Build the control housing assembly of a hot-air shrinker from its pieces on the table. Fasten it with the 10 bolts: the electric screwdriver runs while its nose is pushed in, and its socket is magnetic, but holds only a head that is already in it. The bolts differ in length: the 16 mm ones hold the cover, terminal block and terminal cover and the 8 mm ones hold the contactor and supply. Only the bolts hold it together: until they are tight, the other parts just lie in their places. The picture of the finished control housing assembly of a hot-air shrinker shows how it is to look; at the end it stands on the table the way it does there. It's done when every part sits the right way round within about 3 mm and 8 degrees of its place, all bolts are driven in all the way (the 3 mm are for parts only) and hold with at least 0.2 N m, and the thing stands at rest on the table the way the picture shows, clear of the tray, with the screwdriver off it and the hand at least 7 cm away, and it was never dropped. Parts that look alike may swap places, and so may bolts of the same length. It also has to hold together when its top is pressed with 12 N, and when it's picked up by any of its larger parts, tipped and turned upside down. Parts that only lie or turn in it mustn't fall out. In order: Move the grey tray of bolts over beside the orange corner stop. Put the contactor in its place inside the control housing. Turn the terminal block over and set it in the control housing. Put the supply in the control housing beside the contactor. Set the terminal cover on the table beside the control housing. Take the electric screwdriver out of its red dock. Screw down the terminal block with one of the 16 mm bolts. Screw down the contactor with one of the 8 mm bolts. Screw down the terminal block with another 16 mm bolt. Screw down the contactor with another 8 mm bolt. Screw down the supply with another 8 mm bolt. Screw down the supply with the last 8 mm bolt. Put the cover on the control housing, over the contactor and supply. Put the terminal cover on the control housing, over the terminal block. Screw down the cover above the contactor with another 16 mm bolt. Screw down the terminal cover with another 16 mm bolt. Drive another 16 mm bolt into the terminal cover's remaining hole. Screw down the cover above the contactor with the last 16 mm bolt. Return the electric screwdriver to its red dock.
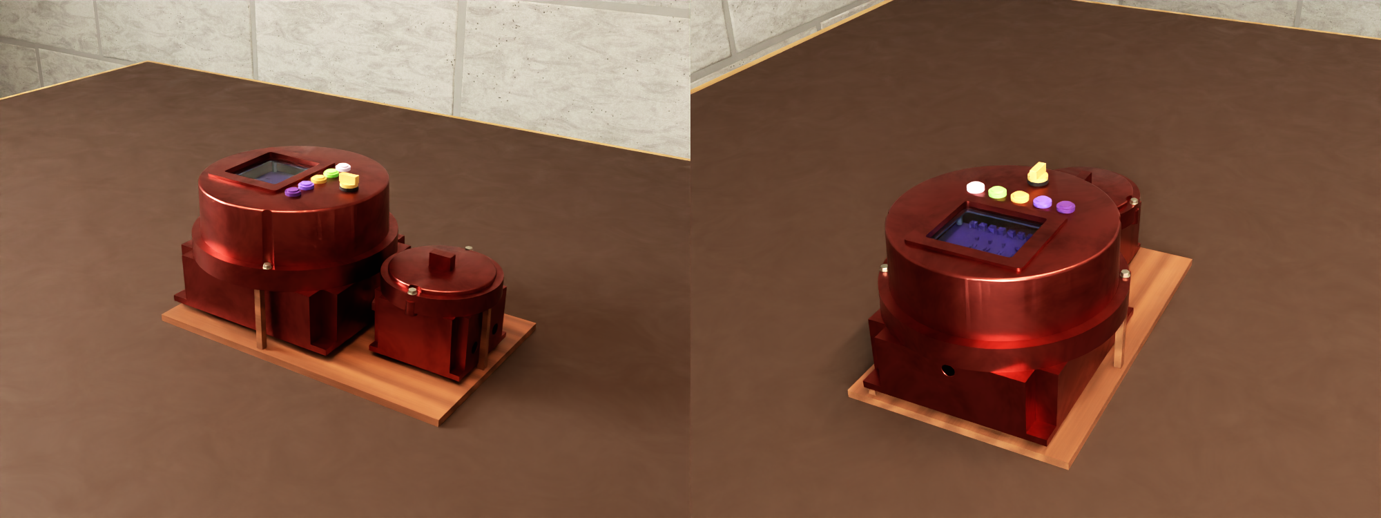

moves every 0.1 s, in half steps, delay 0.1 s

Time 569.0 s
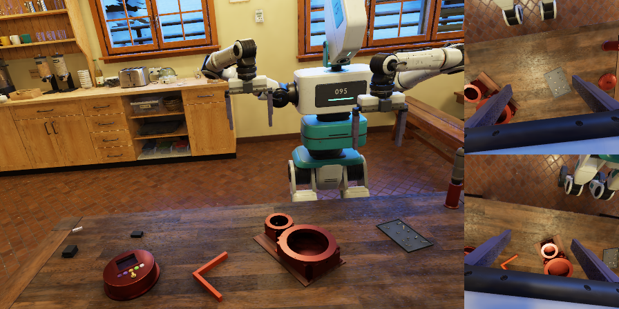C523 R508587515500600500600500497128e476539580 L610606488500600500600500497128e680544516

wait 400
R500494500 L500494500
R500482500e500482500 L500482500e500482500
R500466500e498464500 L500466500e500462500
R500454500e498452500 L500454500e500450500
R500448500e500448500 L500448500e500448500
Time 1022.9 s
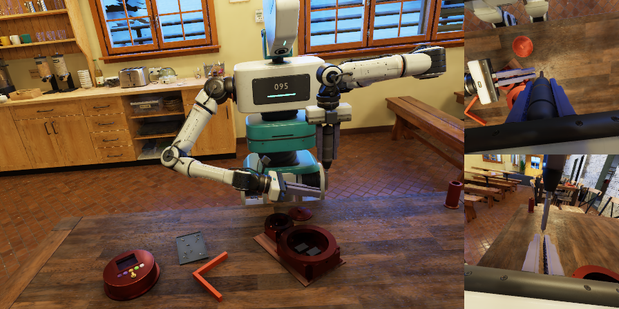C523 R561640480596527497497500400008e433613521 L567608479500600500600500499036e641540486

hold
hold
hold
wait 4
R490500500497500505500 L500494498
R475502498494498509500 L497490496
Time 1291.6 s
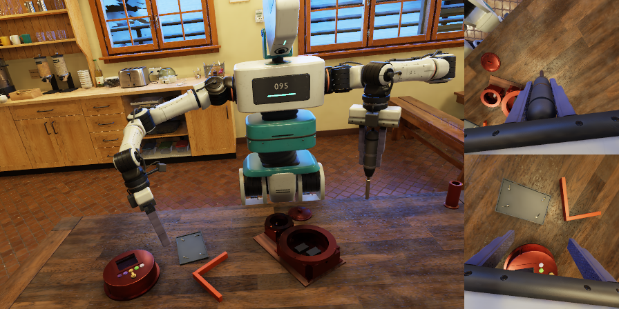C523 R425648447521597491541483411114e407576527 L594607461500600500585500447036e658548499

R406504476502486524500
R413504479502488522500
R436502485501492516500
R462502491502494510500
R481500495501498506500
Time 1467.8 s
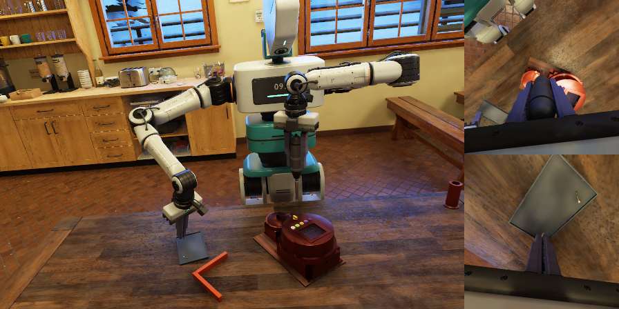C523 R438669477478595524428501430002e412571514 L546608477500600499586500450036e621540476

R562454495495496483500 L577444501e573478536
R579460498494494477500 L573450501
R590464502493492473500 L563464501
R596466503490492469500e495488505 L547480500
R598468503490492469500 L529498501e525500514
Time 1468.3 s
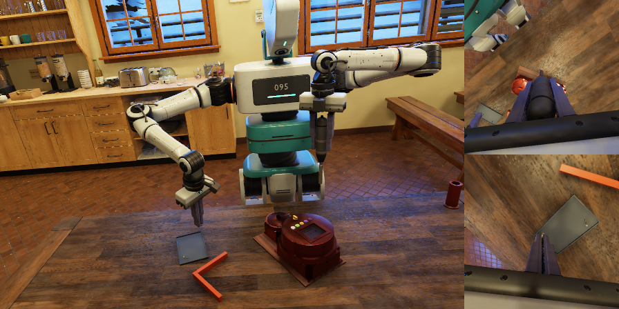C523 R460657477498599516434511425002e410568516 L564597477500600499586500450036e638538485

R600470503490490469500e499498504 L512508500
R604474502488490468500 L502510500
R602478504486492468500 L500510500
R604474500484492468500 L500502498
R602474502484490468500
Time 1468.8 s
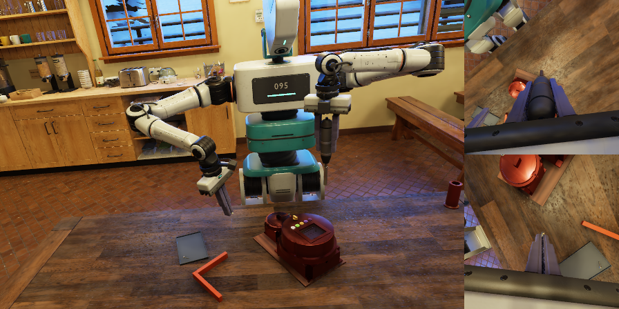C523 R488650477525597505445519418002e411569516 L565600477500600500586500450036e640538486

R602476502484490468500e505506491 L500498500
R604478504484492468500
R604480504482492469500
R604480504480492469500
R604482504481494471500
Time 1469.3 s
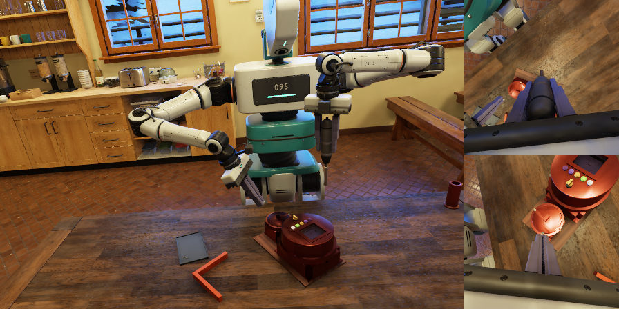C523 R517644478552585493458518411002e414573512 L565599477500600499586500450036e640539486

R604484502481494471500
R600486503479494471500e528538477
R598490501479494471500
R598492501479494471500
R600496501477496472500
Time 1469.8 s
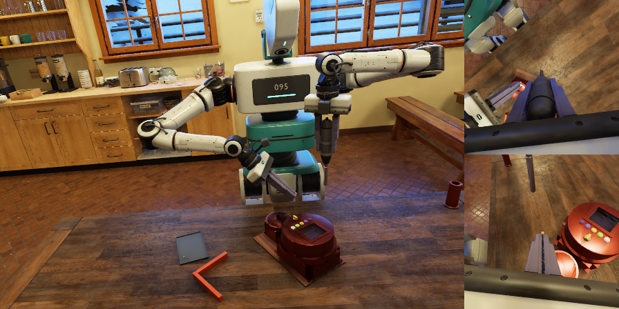C523 R545640479573566483468511406002e422586505 L565600477500600499586500450036e640539486

R596498503477498474500
R588498503479498475500
R567500502482500481500
R543502501488500488500
R520502498
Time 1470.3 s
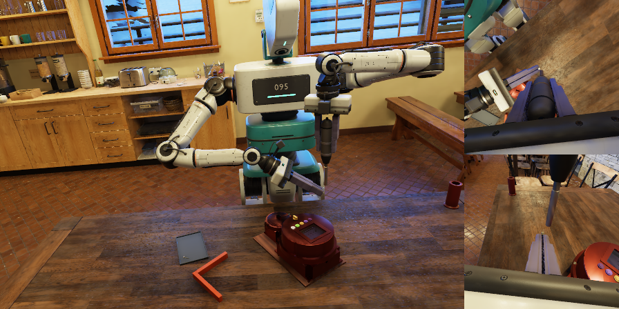C523 R566639480585547475471500404002e434605508 L565600477500600499586500450036e640539486

R506502499
R500502500500500500500
hold
hold
hold
hold
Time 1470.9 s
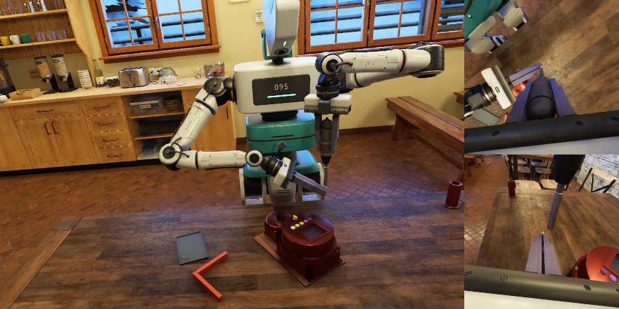C523 R566640480585546475472500404002e435606508 L565600477500600499586500450036e640539486

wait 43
L501500504
L503506508500502500500
L508510509500504500500
L508510509
L505508507500504500500
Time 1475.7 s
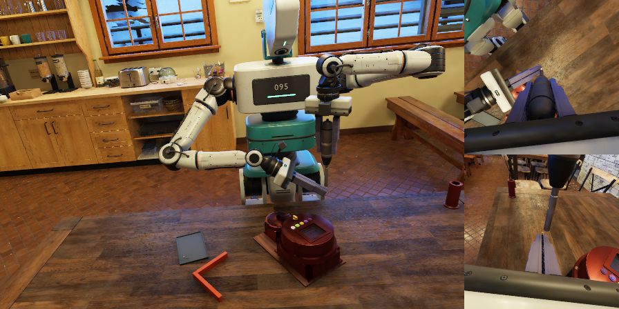C523 R566640480585546475472500404002e435606508 L567602479500600499585500448036e641540486

L503506506
R500498500 L503504504502504500500
L502504502500506500500
L500504500500506500500
L500502500
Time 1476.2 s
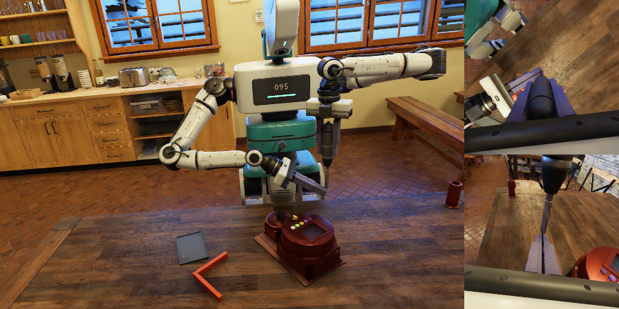C523 R566639480585547475471500404002e435606508 L567604479500600500583500444036e642541486

L500500500500494500500
L500502500500482500500
L500500500500488500500
L500498500500510500500
L500498500500526500500
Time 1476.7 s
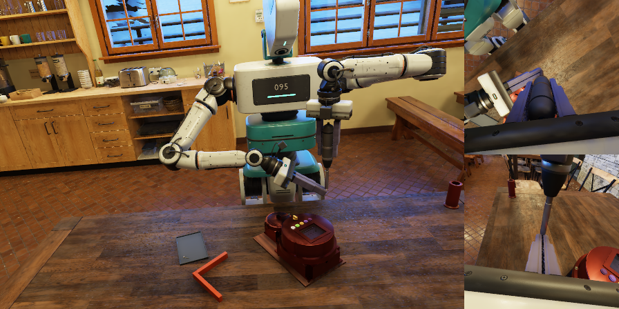C523 R566640480585547475471500404002e435606508 L567604479500600500585500447036e642542486

L500500502500528500500
L500500502500514500500
L500498500500490500500
L500498500500476500500
L500500500500478500500
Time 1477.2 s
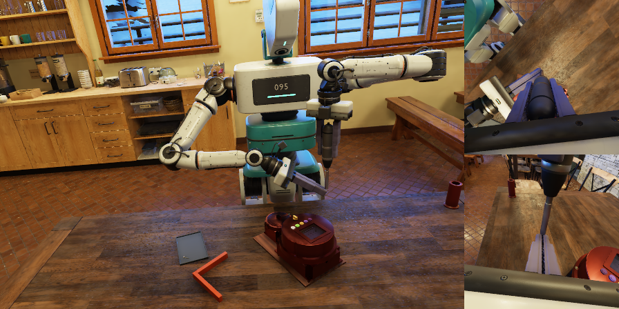C523 R566640480585547475472500404002e435606508 L567605479500600500583500444036e642542486

Le498492502
L500500500500504500500
L500500500500510500500
hold
hold
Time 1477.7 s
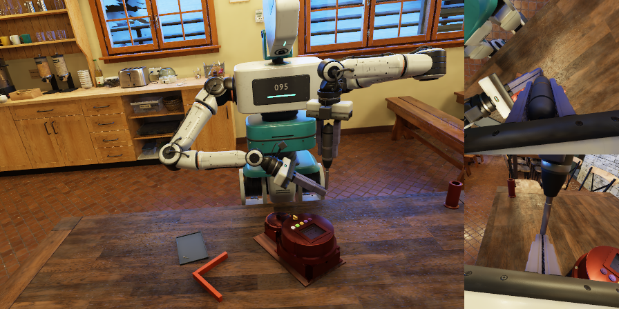C523 R566640480585547475471500404002e435606508 L567605479500600500583500444036e642541487

hold
R500498500500500498500
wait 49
R500498500500500500514
R500498500500500500507
hold
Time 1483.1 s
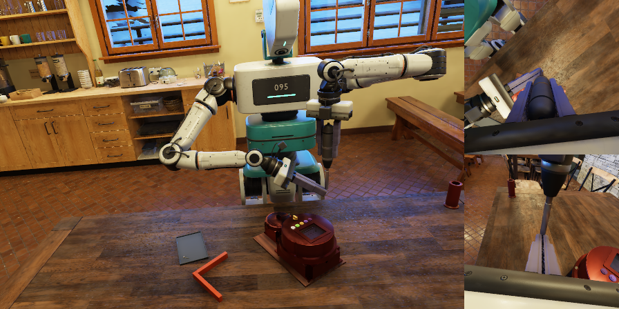C523 R566640480585547475471500404002e435606508 L567605479500600499583500444036e642541487

hold
hold
hold
R496502501
R491502504
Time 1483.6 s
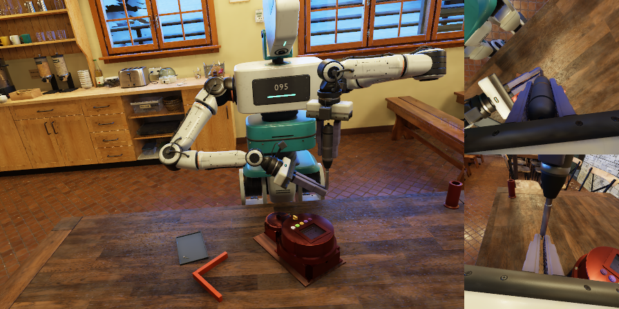C523 R566639480585546475472500404007e435606508 L567605479500600499583500444036e642542486

R481502507e484504523
R471502509
R469502510
R479500508
R487500504
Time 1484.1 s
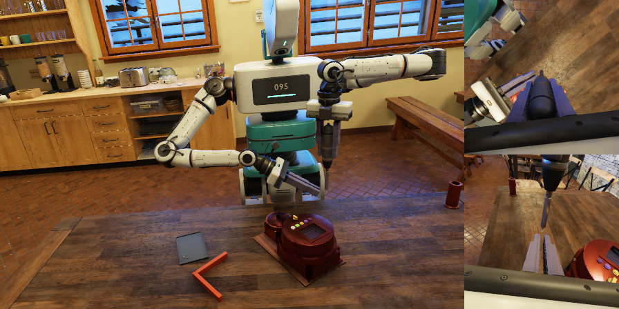C523 R560640482585546475471500404007e429604513 L567605479500600500583500444036e642542486

hold
hold
hold
hold
hold
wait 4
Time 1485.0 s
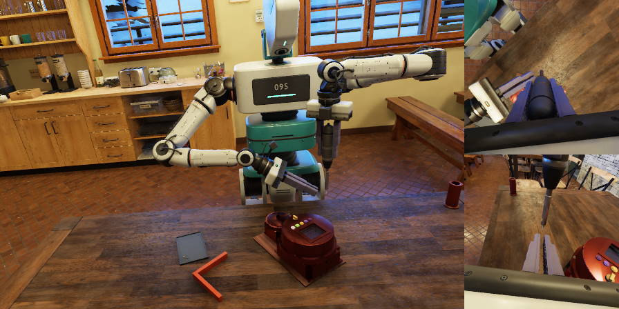C523 R559640482585547475471500404007e428604514 L567605479500600500583500444036e642541486

hold
hold
hold
hold
hold
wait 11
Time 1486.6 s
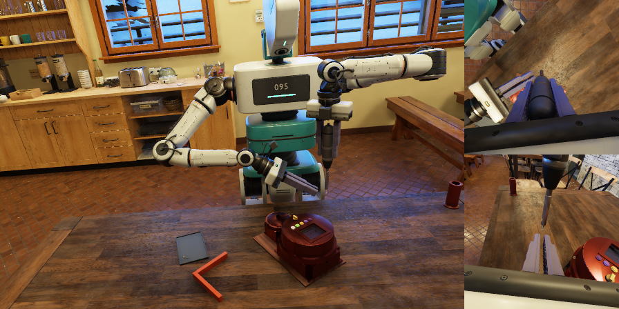C523 R559640482585547475471500404007e428604514 L567605479500600500583500444036e642541486

hold
hold
hold
hold
hold
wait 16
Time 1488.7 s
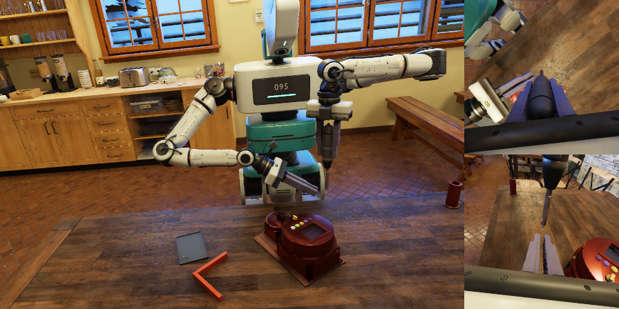C523 R559640482585547475471500404007e428604514 L567605479500600500583500444036e642541486

hold
hold
hold
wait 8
R496500501 L498496500
R484502499499500504500 L496492501
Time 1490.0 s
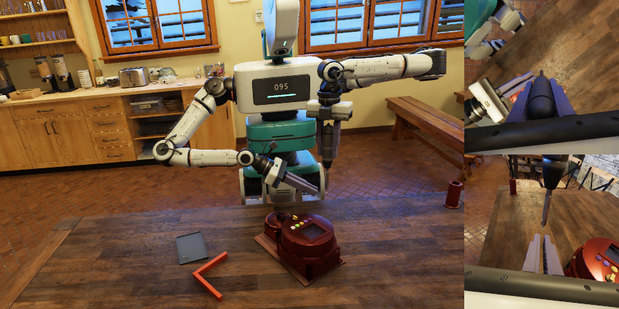C523 R559640482585547475471500404007e428604514 L567605479500600500583500444036e642541486

R466504494500498510500 L490490500500502500500
R444508492503498516500 L473490495500506500500
R425512489504496522500 L451496488500510500500
R408512486503496526500 L430506484500514500500
R402512485503496528500 L415514480500516500500
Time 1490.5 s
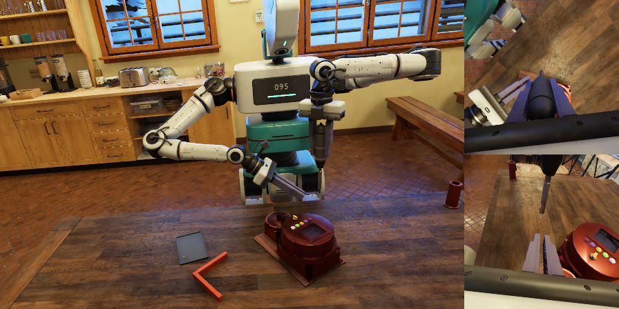C523 R542642479576560477474497404007e418589513 L557604477500600500579500438036e632541481

R402512485503496528500e463424511 L407516480500516500500
R404512486503494528500 L407518478498518502500
R402512485503494530500 L407518480498518502500e411504479
R400512485505494530500 L407518480498518502500
R398512484505494530500 L407518480498518502500
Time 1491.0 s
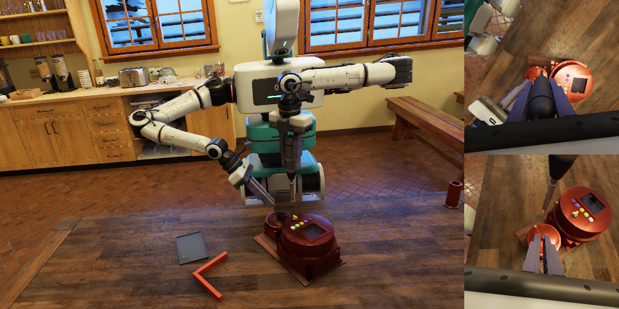C523 R514645475559579482480493402007e410573519 L531610471500600500567500426036e606543473

R398512484505494530500 L414522483500516500500
R402510485505494528500 L430526484498512500500
R404510485505494528500 L449528489498510502500
R402512487505494530500 L472526493
R400512487505494530500e495482507 L489522496
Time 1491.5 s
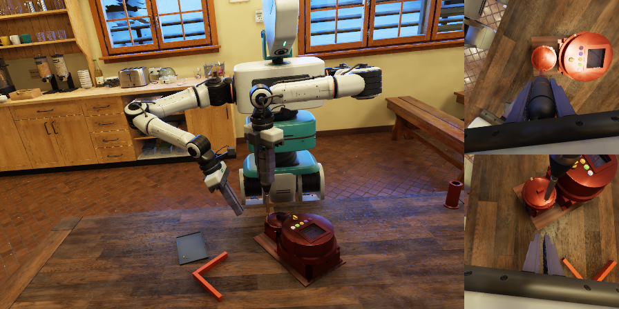C523 R487648471537592489487494401007e406567525 L514617468500600500559500419036e590548472

R400510487507494529500 L498512498e498500500
R398506486507494527500 L500502500
R398508486507494527500
R402508485507494527500
R410508485505494526500
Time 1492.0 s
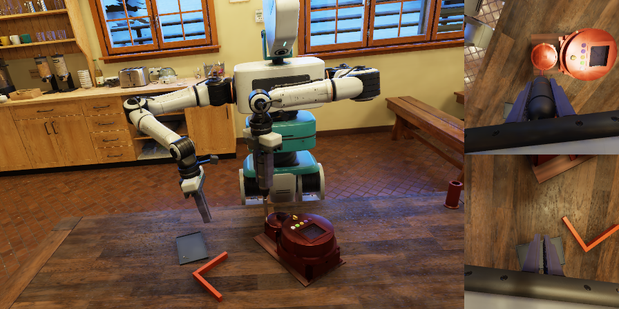C523 R459651467513599497494498400007e405564526 L514619468500600500559500419036e589548472

R425506489504494522500
R448504493503496516500
R471502495502498510500
R487500498501500506500
hold
